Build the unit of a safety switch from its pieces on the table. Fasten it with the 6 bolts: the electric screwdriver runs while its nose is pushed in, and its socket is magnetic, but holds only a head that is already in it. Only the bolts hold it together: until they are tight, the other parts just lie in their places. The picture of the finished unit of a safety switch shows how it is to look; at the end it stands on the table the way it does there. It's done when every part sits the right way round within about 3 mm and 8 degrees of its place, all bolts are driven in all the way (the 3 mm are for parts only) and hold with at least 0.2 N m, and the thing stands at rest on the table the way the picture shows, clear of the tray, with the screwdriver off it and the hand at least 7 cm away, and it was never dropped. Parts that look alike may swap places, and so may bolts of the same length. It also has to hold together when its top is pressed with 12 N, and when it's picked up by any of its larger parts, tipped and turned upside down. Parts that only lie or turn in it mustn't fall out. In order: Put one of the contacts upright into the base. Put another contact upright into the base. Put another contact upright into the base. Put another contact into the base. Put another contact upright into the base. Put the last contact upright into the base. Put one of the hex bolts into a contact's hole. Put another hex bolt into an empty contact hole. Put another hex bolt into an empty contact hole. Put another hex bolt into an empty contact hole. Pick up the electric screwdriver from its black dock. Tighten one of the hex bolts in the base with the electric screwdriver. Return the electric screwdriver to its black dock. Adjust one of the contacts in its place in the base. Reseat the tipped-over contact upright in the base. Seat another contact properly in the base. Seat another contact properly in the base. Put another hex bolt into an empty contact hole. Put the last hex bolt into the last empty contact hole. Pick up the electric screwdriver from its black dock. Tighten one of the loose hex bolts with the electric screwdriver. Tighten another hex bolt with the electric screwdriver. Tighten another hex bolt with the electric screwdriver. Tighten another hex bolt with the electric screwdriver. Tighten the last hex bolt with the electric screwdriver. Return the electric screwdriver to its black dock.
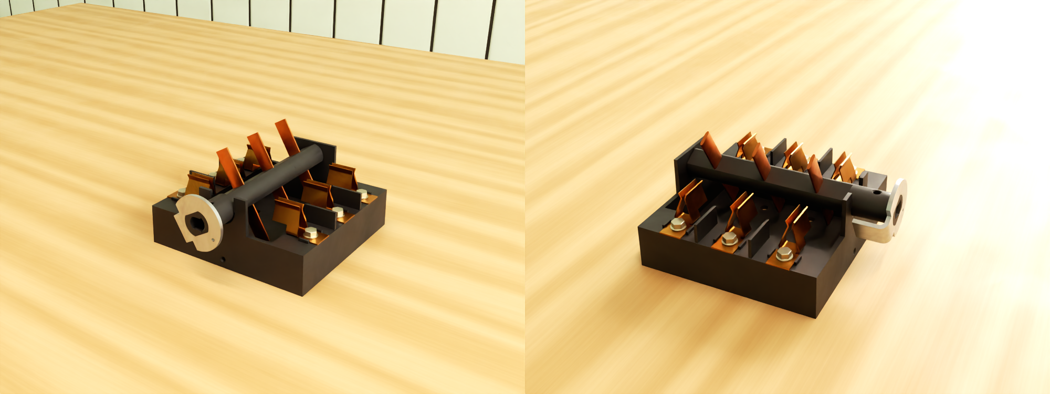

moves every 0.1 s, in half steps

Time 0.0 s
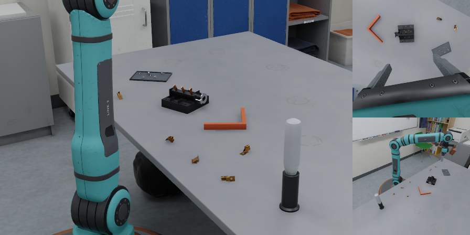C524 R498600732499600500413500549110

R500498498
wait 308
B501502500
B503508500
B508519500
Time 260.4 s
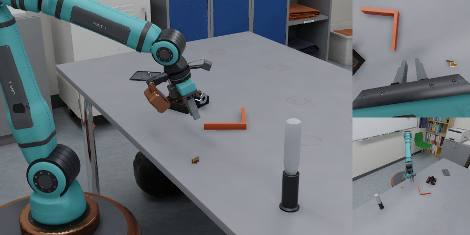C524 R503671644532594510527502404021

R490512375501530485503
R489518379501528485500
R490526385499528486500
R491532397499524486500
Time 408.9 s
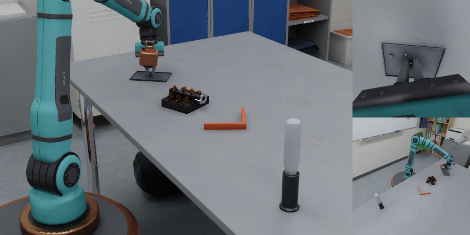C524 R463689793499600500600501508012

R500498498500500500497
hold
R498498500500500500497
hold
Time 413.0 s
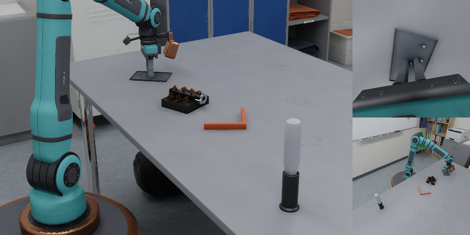C524 R462689793499600500477500597015

R500498498
hold
R500494498
R500488498500500500511
R502478500
R502470500500500500508
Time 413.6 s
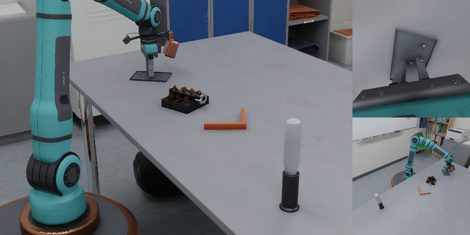C524 R462688792499600500477500597026

R504470501
R502474500
R502484500
hold
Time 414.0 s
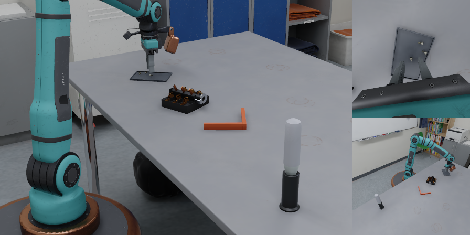C524 R463683793499600500477500597034

hold
hold
hold
hold
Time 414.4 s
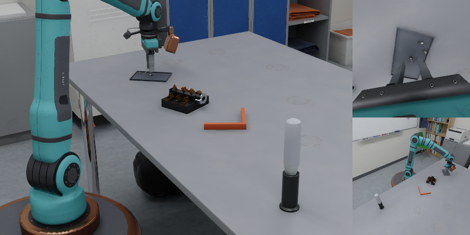C524 R463683793499600500477500597034

hold
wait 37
R500496498502500500503
R500496498502500493500
R500494498503500487492
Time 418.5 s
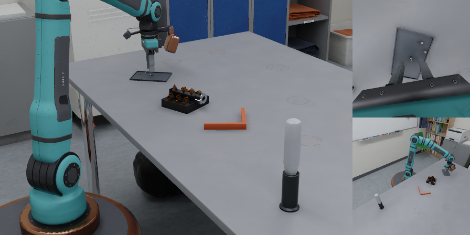C524 R463683793500600500477500597037

R498494499505502472500
R498492499508502459488
R497490497512502441500
R499486496516504430483
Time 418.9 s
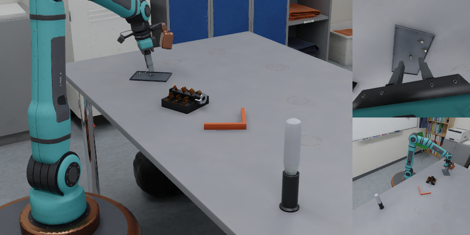C524 R463683793517599503478501598037

R498486499516504424500
R498486499518504422497
R496486501517502426500
R496486501514502433500
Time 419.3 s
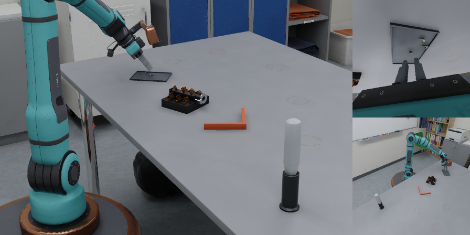C524 R463681792562578511481501598017

R496488501510500448500
R498492500507500463500
R500494500505500478500
R501498498503502489503
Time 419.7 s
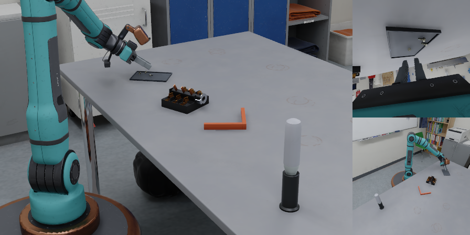C524 R462679792578560515481501598017

hold
R500498498500500500496
hold
hold
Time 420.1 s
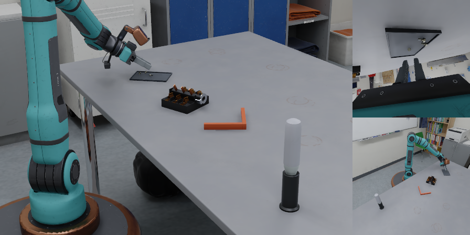C524 R462680792580558515482501598016

hold
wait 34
R500500500
R500506500
R500518502500502500500
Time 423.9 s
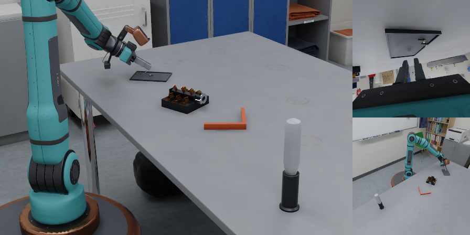C524 R462680792580558515482501598016

R500528502
R500532502
R500530500
R500522498
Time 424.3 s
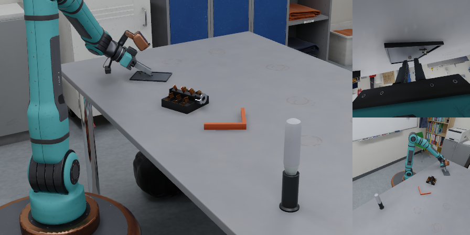C524 R462686793580558514482501598016

R500512498
R500506498
hold
hold
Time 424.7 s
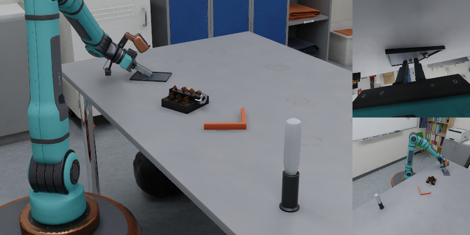C524 R462687793580558514482501598016

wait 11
R501496498
hold
hold
hold
hold
hold
hold
hold
R500498498501500498494
hold
R500498498500500500497
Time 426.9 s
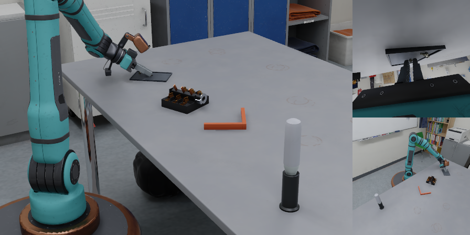C524 R463687793580558514482501598010

hold
R501496498500500500497
hold
hold
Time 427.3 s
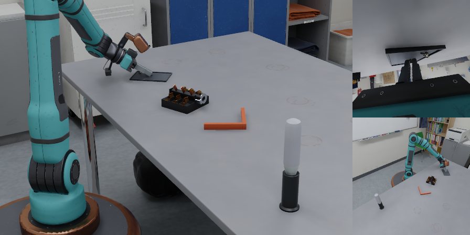C524 R463687793581558514482501598007

R500498498
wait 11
R500494498
R497488497
R498478490501506504500
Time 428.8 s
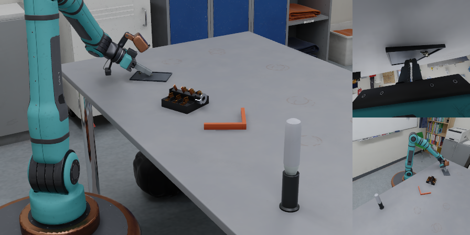C524 R462686793581558514482501598007

R497468478500514508500
R500458459499526515500
R502456440499540521500
R504456423500552527500
